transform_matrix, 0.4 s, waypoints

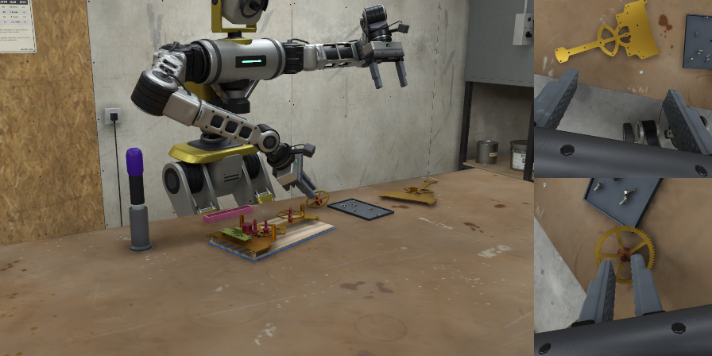R 387 -43 47, 15 66 -74, 58 -66 -48, 17. L 399 287 306, 41 -11 -91, -26 -97 0, 83. Base. Camera 1325 -1093 450, -70 67 -25, 69 72 -1
right matrix: 0.804 0.576 0.147 0.387 0.355 -0.663 0.659 -0.043 0.477 -0.478 -0.737 0.047; gripper: 0.017
left matrix: 0.876 -0.258 0.408 0.399 -0.234 -0.966 -0.109 0.287 0.422 0.000 -0.906 0.306; gripper: 0.083
base: 0.000 0.000 0.000

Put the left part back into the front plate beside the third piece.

right matrix: 0.804 0.574 0.156 0.391 0.351 -0.670 0.654 -0.030 0.480 -0.471 -0.740 0.031
left matrix: 0.876 -0.258 0.408 0.399 -0.234 -0.966 -0.109 0.287 0.422 0.000 -0.906 0.307
